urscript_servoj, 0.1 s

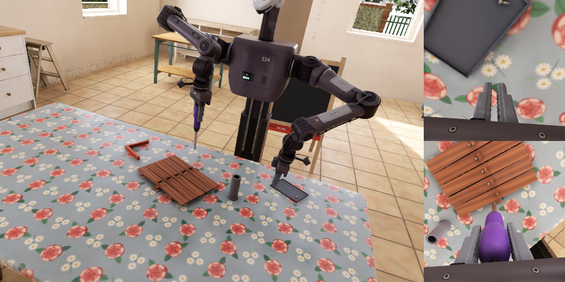R joints 126 36 -119 114 -73 23 28, 437 -148 292, 0 0 -100, -69 -72 0, 35. L joints 67 62 -96 112 -62 -15 53, 379 224 58, 1 -14 -99, 99 14 0, 7. Torso joints 761. Base. Camera 1495 277 781, -84 -28 -46, -37 92 12
servoj([2.1963, 0.6316, -2.0748, 1.9951, -1.2675, 0.4025, 0.4954]) # right
rq_move(175) # right
servoj([1.1706, 1.0860, -1.6734, 1.9624, -1.0873, -0.2597, 0.9251]) # left
rq_move(238) # left
set_torso([0.761])
set_base([0.000, 0.000, 0.0000])

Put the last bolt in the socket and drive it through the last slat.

servoj([2.1976, 0.6312, -2.0740, 1.9947, -1.2688, 0.4038, 0.4953]) # right
rq_move(255) # right
servoj([1.1304, 1.1605, -1.6414, 1.9777, -1.0538, -0.2851, 1.1406]) # left
rq_move(235) # left
set_base([0.000, 0.000, 0.0006])
